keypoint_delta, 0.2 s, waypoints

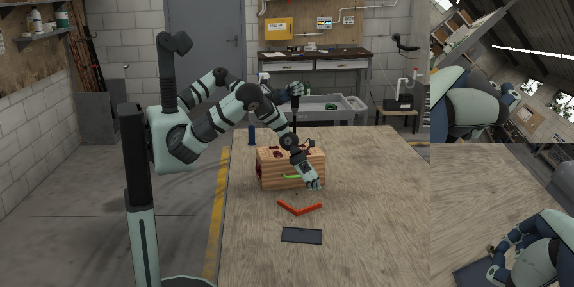R 330 715 1415, 28 94 18, 30 9 -95, 0, tips 13 33 90, 16 44 91, 6 38 53, -9 36 47. L 305 387 1637, 11 -31 -95, -95 23 -19, 0, tips 33 -53 86, 16 -30 64, 4 -28 61, -8 -26 55. Base. Camera 892, -2 34 94, 100 5 0

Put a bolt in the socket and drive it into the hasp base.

R496488497506495507509495508t503507496i502494496m500499501r500499500 L500499500500501499500501499t496490494i500493478m500490483r501489485 B500500500
